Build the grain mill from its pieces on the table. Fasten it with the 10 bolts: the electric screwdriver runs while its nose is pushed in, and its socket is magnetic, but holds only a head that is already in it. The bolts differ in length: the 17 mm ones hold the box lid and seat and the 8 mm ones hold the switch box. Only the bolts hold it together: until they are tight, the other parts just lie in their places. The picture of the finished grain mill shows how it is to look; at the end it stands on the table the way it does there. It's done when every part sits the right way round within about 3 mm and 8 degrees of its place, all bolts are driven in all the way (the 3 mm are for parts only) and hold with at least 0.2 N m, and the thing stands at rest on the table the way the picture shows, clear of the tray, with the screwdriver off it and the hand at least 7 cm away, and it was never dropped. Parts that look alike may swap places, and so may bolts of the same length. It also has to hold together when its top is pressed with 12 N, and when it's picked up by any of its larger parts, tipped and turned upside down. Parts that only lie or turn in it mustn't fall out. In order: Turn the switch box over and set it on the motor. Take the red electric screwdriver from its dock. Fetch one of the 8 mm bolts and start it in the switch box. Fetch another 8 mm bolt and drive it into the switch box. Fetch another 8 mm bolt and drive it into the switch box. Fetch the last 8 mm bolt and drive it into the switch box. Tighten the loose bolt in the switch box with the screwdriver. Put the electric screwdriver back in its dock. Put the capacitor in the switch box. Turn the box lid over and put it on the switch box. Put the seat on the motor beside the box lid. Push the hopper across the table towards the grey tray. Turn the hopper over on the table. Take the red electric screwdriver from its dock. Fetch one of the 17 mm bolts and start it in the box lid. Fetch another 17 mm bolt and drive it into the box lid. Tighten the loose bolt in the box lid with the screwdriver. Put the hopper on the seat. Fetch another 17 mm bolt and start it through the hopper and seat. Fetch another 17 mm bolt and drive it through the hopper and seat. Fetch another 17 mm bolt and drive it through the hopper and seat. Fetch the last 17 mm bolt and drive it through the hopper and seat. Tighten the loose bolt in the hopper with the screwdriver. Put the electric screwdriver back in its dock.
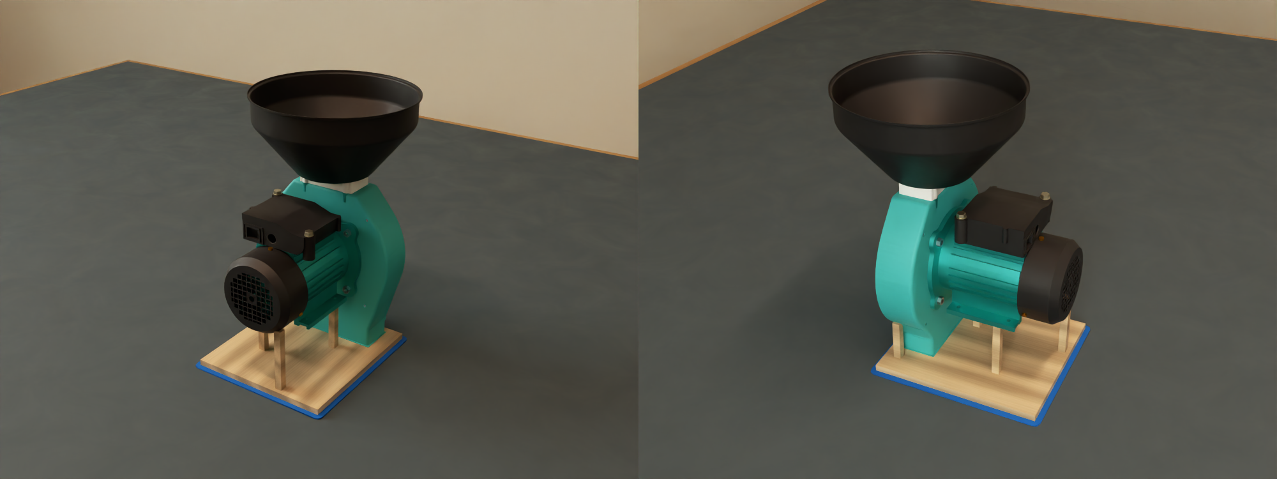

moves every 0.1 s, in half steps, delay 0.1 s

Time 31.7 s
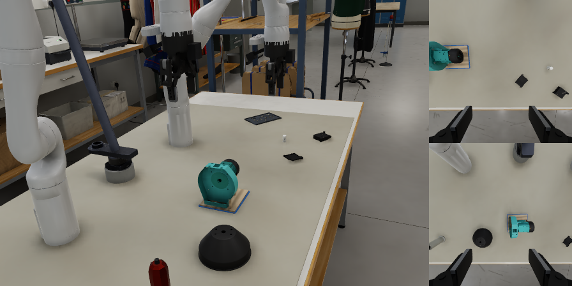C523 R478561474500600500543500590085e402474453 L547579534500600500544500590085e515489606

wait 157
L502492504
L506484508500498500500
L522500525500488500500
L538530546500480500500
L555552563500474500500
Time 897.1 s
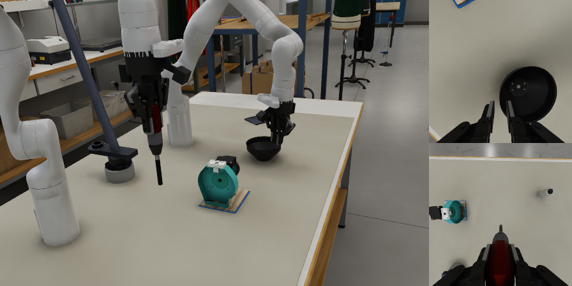C523 R465564434500600501459501409030e388473449 L549626547492599511445486582020e510493574

hold
hold
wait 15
L500502500
L499518503
L497532503500502500500
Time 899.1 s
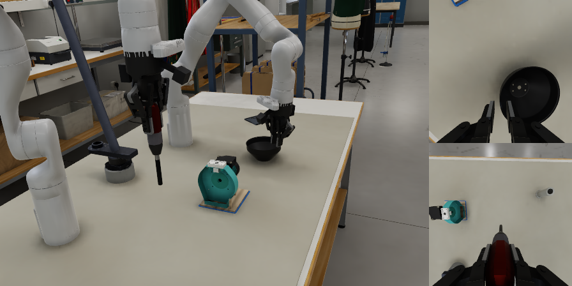C523 R465564434500600501459501409030e388473449 L549627547492599511445486582020e511493574

L498538505
L499530503e509512485
L497518503
hold
hold
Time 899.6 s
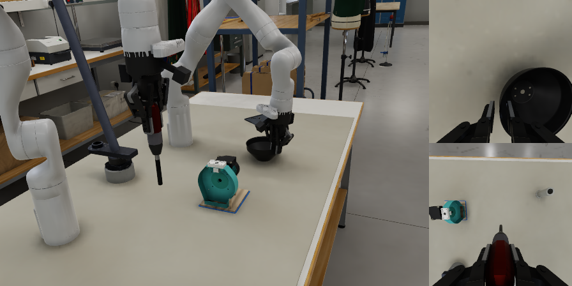C523 R465564434500600501459501409030e388473449 L549634548492599512446486583020e514496571

L500498500500500500480
hold
L502500499
hold
hold
hold
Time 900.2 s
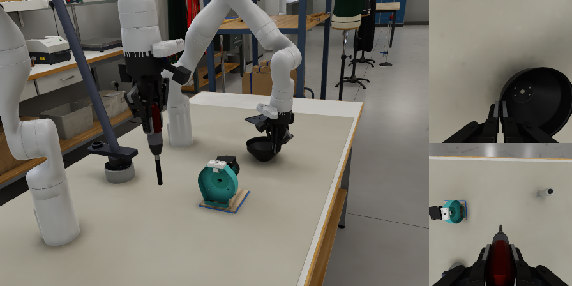C523 R465564434500600501459501409030e388473449 L549634548492599512446486583003e514496571

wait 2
L500498500
L499488498
L499474498
L501460497
L499454498
L498462501
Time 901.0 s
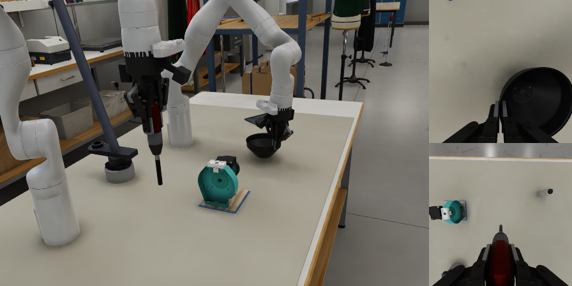C523 R465564434500600501459501409030e388473449 L549630548493599511446486583003e512494572

L498476501
L500490500
hold
hold
hold
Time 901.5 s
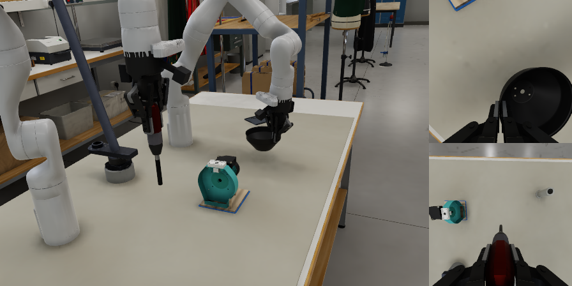C523 R465564434500600501459501409030e388473449 L549624548492599511446486583003e509492575

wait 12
L497496499
L493484494501498502500
L487468486500494500500
L480446476500488500500
L473432468500484500500
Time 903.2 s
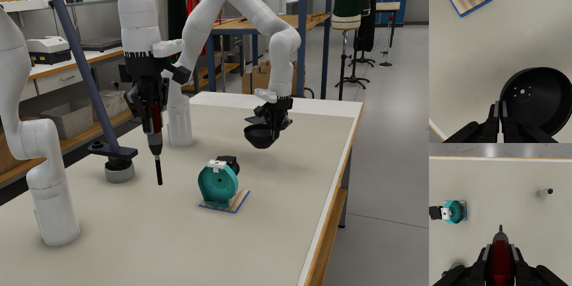C523 R465564434500600501459500409030e388473449 L547619546492599511443486581003e507490575

L470420463500484500500
L467418460500482500500
L466420458501482502500
L464428455501482502500
L456442447501482502500
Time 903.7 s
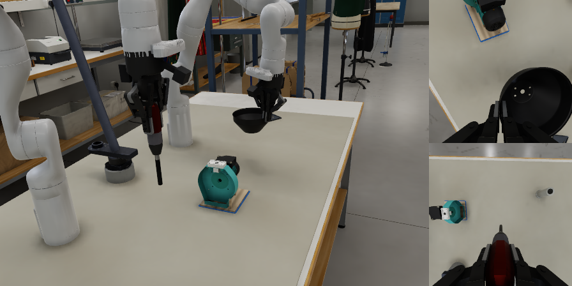C523 R465564434500600501459501409030e388473448 L538599536491599509431487571003e496484577

L450456439500480500500
L445474433502480499500
L443486427500482500500
L437496423501482502500e482508460
L436498421501482502500
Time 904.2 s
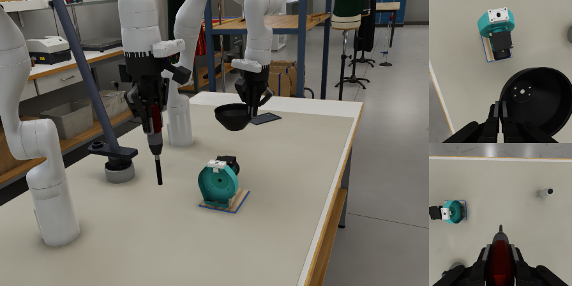C523 R465564434500600501459500409030e388473448 L524590519489599508419487558003e490484573

L434502422500482500500
L437502428498482501500
L446502439498486501500
L462506454500490500500
L475512474500494500500
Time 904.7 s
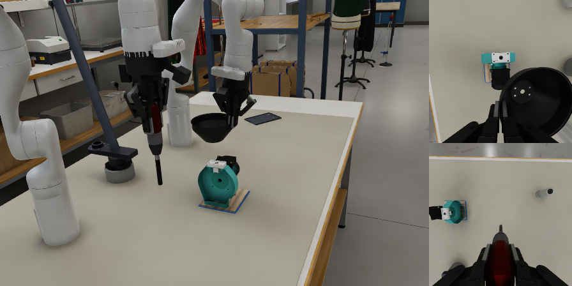C523 R465564434500600501459500409030e388473449 L508590501488599506411486545003e485487563

L489516490
L497510499
hold
hold
hold
hold
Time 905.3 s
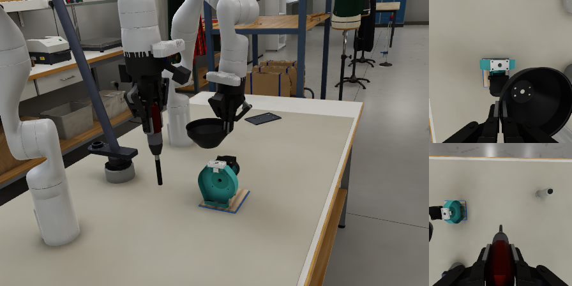C523 R465564434500600501459501409030e388473449 L506593498488599506411487543003e485488560

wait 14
L500500500
L502502490
L505502478
L509502465501500502500
L509502461
L510506458
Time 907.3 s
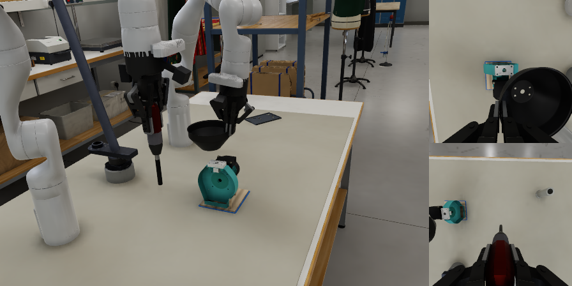C523 R465564434500600501459500409030e388473449 L507593493488599506411486543003e486490557

L510504454500498500500
L513506455
L513506457
L512510464
L508510470
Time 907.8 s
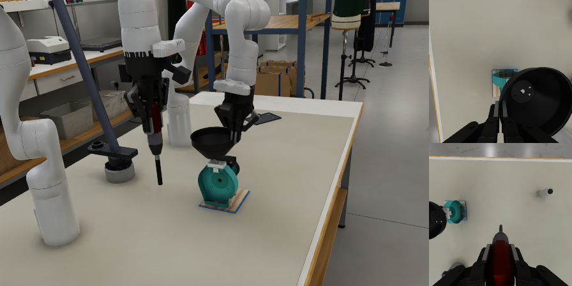C523 R465564434500600500459500409030e388473449 L510595482487599506410486542003e489497547

L503512483
L501514493
L501510497
hold
hold
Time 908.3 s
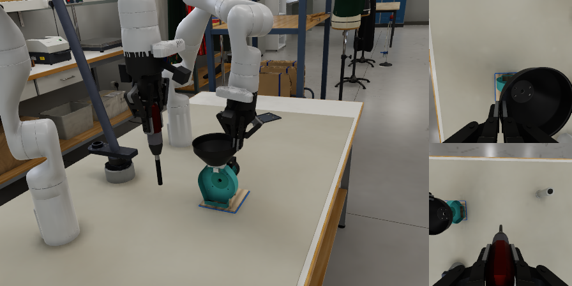C523 R465564434500600501459501409030e388473449 L511598479487599506410486542003e491501543

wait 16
L501502502
L501504502
hold
L500502500
hold
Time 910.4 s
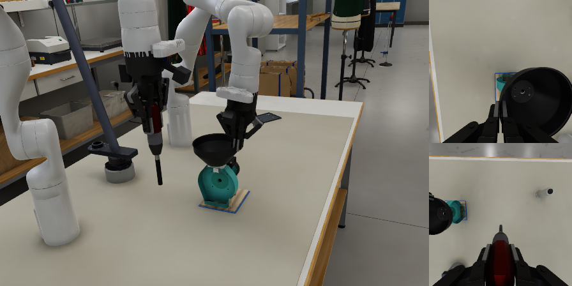C523 R465564434500600501459501409030e388473449 L511598479488599506410486542003e491501543

hold
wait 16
L498498501
L498496501
hold
L499498498
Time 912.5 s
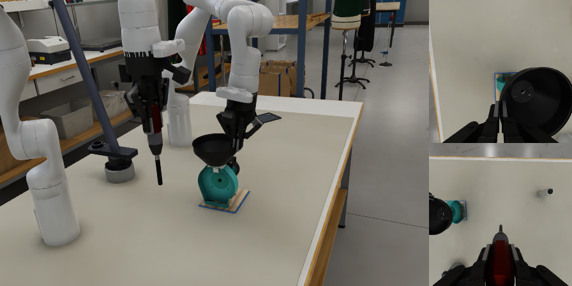C523 R465564434500600501459501409030e388473449 L511598479488599506410486542003e491501543

hold
hold
L500502500
L500502500
hold
hold
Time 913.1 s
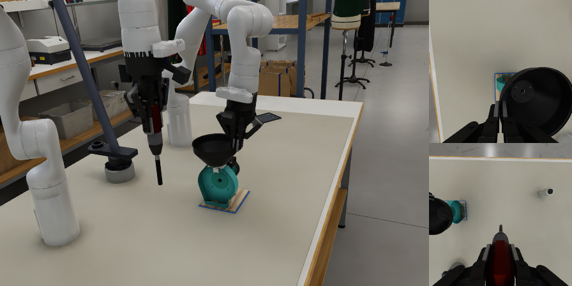C523 R465564434500600501459501409030e388473449 L511598479488599506410486542003e491501543

hold
L500500500
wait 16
L500500500500500500514
L500500500500500500510
hold
hold
hold
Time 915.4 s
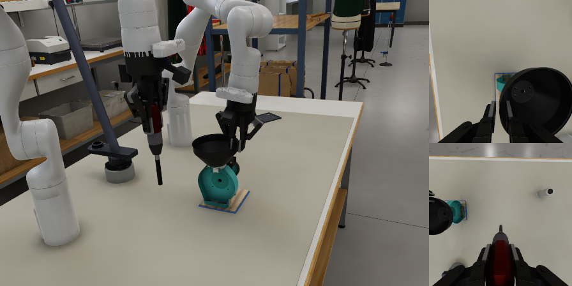C523 R465564434500600501459501409030e388473449 L511598479488599506410486542016e491501543

hold
L500498500
L500492500
L500482500
L500470500
L500466500
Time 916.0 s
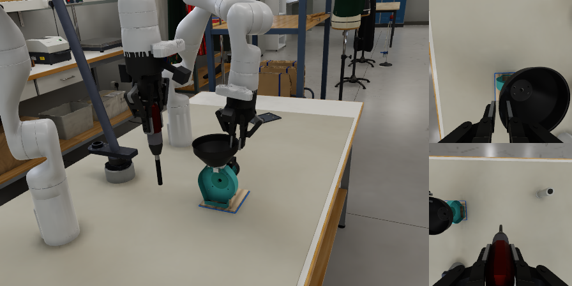C523 R465564434500600501459501409030e388473449 L511596479488599506410486542016e491501543

L500470500
L500478500
L500488500
L500496500
hold
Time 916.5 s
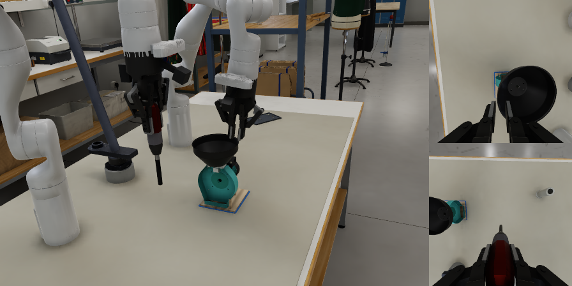C523 R465564434500600501459501409030e388473449 L511590479488599506410486542016e490500545

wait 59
L500494500
L501484502500498500500
L506478517502490499500
L517484547504474498500e486472533
L531496574503460497500
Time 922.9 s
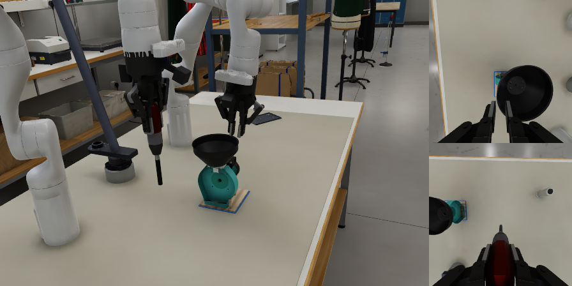C523 R465564434500600501459501409030e388473449 L511587480488599506409486539016e490499546

L538502590505454496500
L542504597505450496500
L542508597505448496500
L541510596505448496500
L538514595505448496500
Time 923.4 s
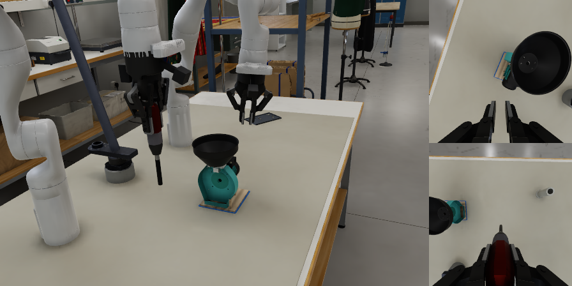C523 R465564434500600501459501409030e388473449 L520588503489599505401489498016e487488561

L539518596506448495500
L539524596505448496500
L539526596505448496500
L537526597505448496500
L536524594505450496500
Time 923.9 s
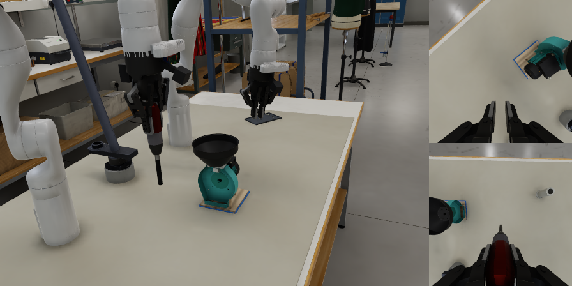C523 R465564434500600501459501409030e388473449 L530593528490599504413494452016e485483572

L538526595505448496500
L538526593505448496500e500496515
L537530595505448496500
L537528595502450495500
L537526595503448497500
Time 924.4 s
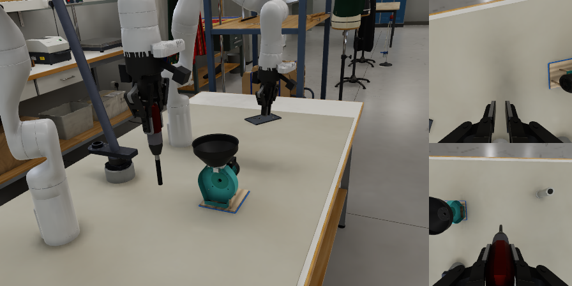C523 R465564434500600501459501409030e388473449 L539601553492600504445498417016e486481577

L536524594503448497500
L533526593505448496500
L531528593503448497500
L528530597503450497500
L524530601503448497500
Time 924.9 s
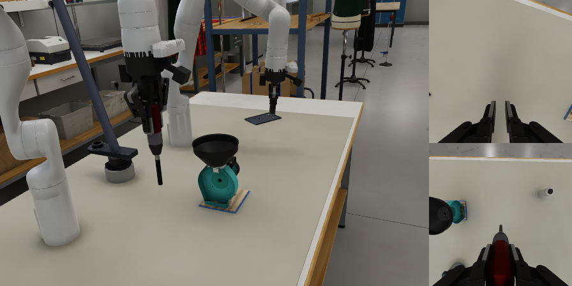C523 R465564434500600501459501409030e388473449 L548608577494600502490502401016e492482581

L521528596502448495500e531510506
L519528595503448497493
L517528596503448497500
L516528598503448497500
L514530599501448497500
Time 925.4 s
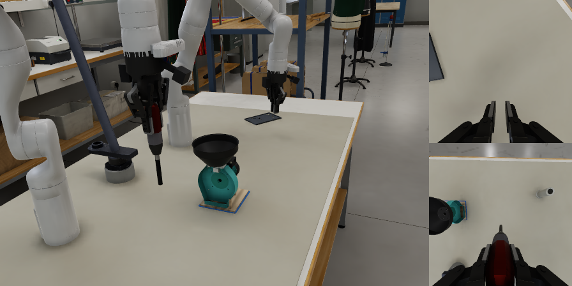C523 R465564434500600501459501409030e388473449 L554615602495600502537503407015e502485583

L515530601500448496500
L513528602500448496500
L513526602501448497500
L514526603501448497500
L514526603501448497500
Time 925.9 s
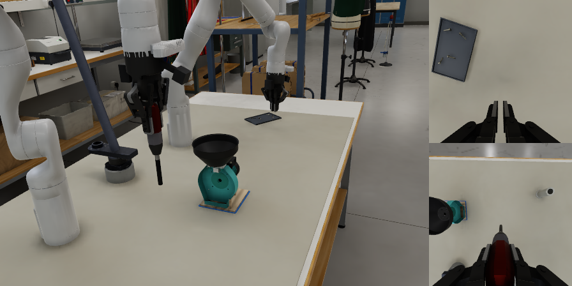C523 R465564434500600501459501409030e388473449 L558623628497600501576503435008e516491591

L510526601501448497500
L511526598500450496500e553540544
L510526601500450496500
L511528592499454498500
L509532573499462498500
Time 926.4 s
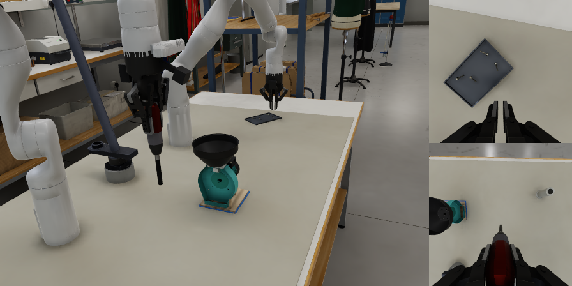C523 R465564434500600501459501409030e388473449 L561630654499600500597501477008e531502603

L508532547499474498500
L504530523
L502522505502498499500
L500512500502500499500
hold
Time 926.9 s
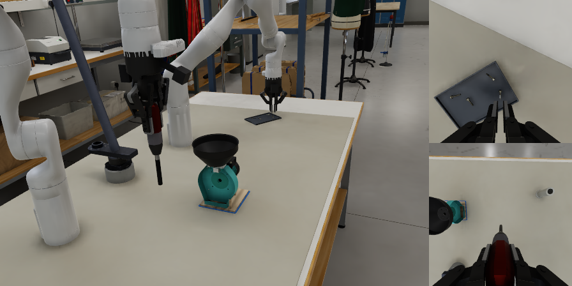C523 R465564434500600501459501409030e388473449 L563638666500600499600500497008e538509612

hold
hold
hold
hold
L500500500
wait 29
L500508500
L501520502500498500500
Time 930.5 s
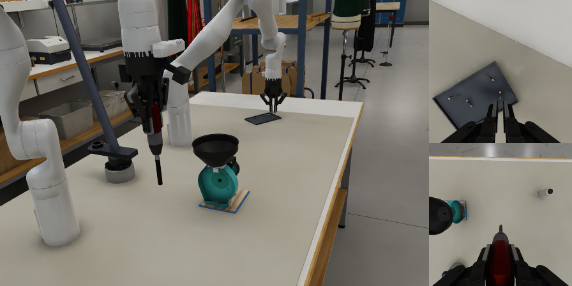C523 R465564434500600501459501409030e388473449 L563638665500600500600500497008e538509612

L500528500
L500526500
L500522500
L498518501
L500510500
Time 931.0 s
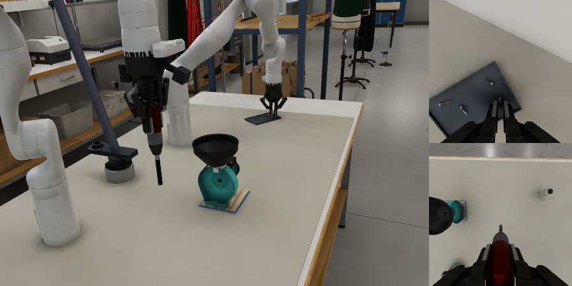C523 R465564434500600501459501409030e388473449 L563644666500600500600500498008e541513613

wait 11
L500504500
L498502501
L498500501
hold
L498500501
L498502501
hold
hold
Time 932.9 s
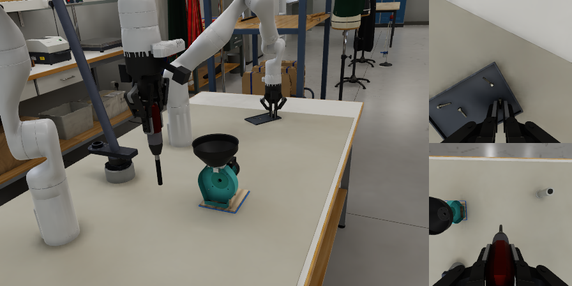C523 R465564434500600501459501409030e388473449 L563645666500600500600500498008e541513614

L500504500
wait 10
L500504500500500500495
hold
hold
hold
L499504498
hold
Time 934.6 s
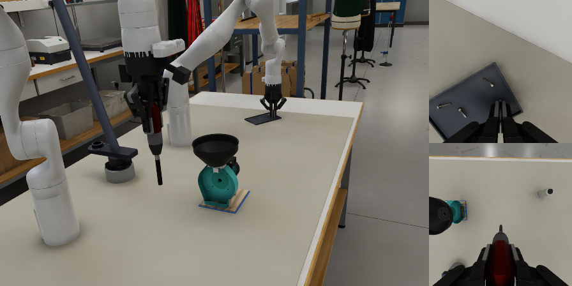C523 R465564434500600501459501409030e388473449 L563645666500600500600500498002e541513614

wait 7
L499492498
L499478498
L504466498
L502468499
L500482500
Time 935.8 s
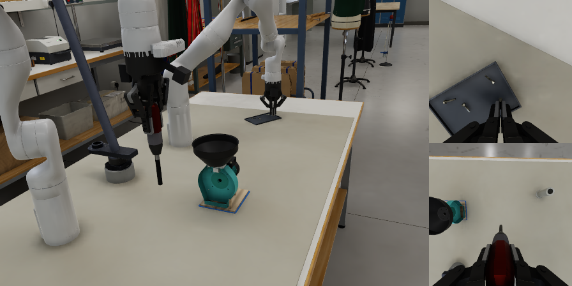C523 R465564434500600501459501409030e388473449 L563641666501600500600499498002e539510612

hold
hold
hold
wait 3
R502490505500502500500 L499488498
R504480514 L499472494498504501500
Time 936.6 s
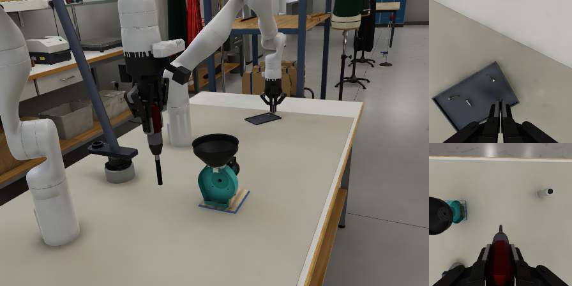C523 R465564434500600501459501409030e388473449 L563639666500600500600500498002e538509612

R511478539500508500500 L497464475495518504500
R518482569500514500500 L492468453492534510500
R522486587498516501500 L489478437491544513500
R522488587500516500500e517500494 L488486435489548514500
R522490587502516499500e523500498 L488492431485550511500
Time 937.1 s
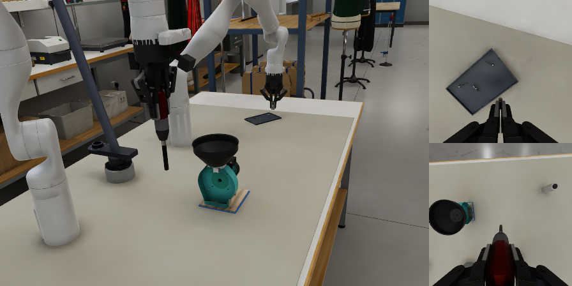C523 R468560447500600500451500413030e390473449 L561631657494600496597505477002e534505608

R522490587502516499500e528502498 L488490431483550510500
R520492588500516500500e533502500 L488492429481550511500
R520490588500518500500e537502503 L487490427481550511500
R519490590500518500500e541504508 L486490430480550509500
R520492592502516499500e543504513 L486490430476548506500
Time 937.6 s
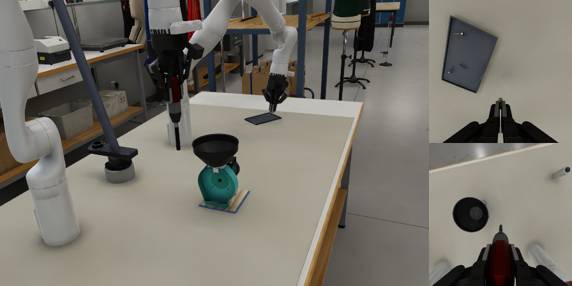C523 R473558469500600500438500422030e398474448 L557629639480597487576506435002e532503606

R521494591502516499500 L488490429475548507500
R521496591500516500500 L487490427474550505500
R521498591500518500500 L489492426472550506500
R520502594500518500500 L487492427469548505500
R524508597502518499500 L486490425469550503500e509510500
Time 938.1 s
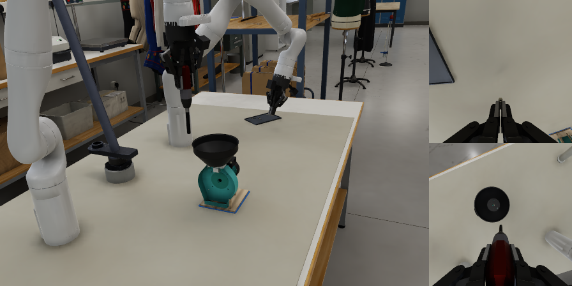C523 R479557493500600500426500433030e413476451 L554626621467592477539491408002e531502606

R525516599502518499500 L484488422465550500500
R525522594499520498500 L485488419463550501500
R522526582499518498500 L486490421462548499500
R515526568502514499500 L486492421460546498500
R510526546502508499500 L487490423457546497500
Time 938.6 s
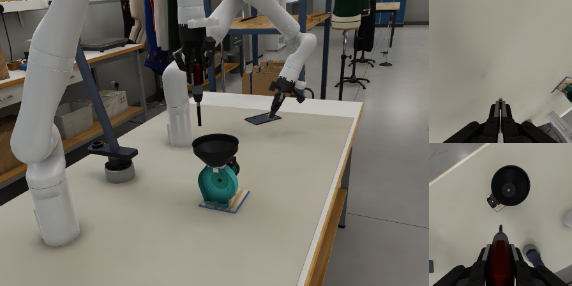C523 R485561518500600500415500447030e431482461 L550623601454583469495462408002e533504606

R504524523502504499500 L485486423457544497500
R501518506 L480486421456542496500
R499508498 L476486423455542494500
L472490427454540495500e517518503
L466492430451538494500
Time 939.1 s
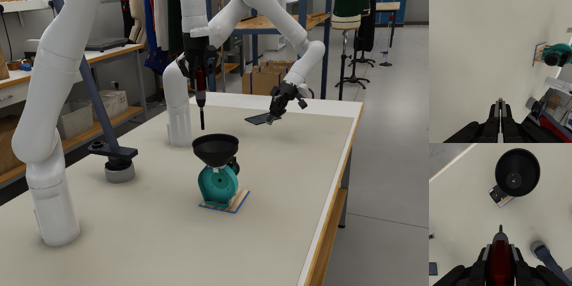C523 R486567524500600501413501450030e434484465 L546620581442571460460432438002e537508608

L461492432450536492500
L459490437450534492500
R500498500 L457488438449534490500
L454486442448532491500
L447486445448530491500
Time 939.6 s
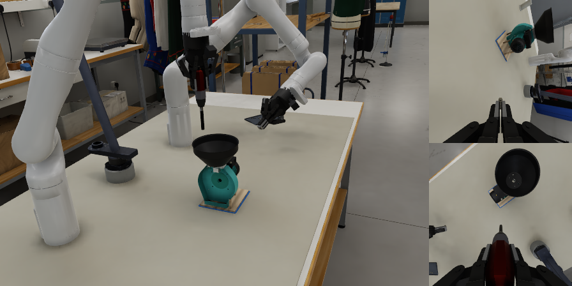C523 R486567524500600501413501450030e434484464 L536618564432556453441420490002e541513611

L444488449447526489500
L440488450446524487500
L439488453444522488500
L437488454443522486500
L435488457443520486500e519532518
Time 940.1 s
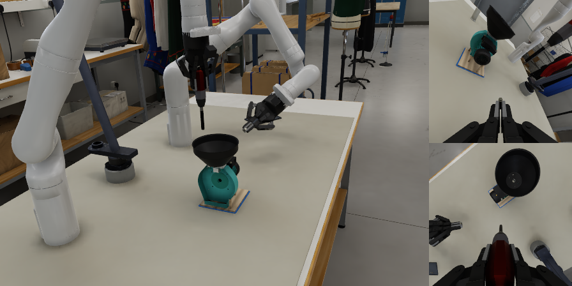C523 R486567524501600501413501450030e434484464 L521615549424539448437435543002e545519616

L435488457443518486500
L436490456445514485500
L437492458445512485500
L436492456448510486500
L436494456455508487500
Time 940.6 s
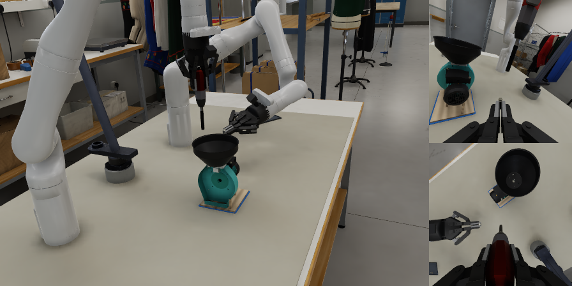C523 R486567524500600501413501450030e434484464 L504613537419521445441476577002e551530621

L438498460467504491500
L448502468480502496500
L461504476
L476504485
hold
